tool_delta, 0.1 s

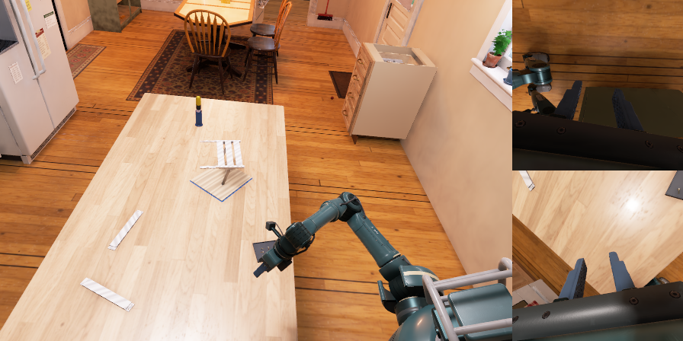R 102 941 625, -41 91 3, 64 27 72, 35. L 93 1102 78, 0 100 0, -98 0 22, 47. Base. Camera 1180, 6 64 76, 100 -9 0

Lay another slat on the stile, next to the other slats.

R500500500500500500500 L500500500 B500513478
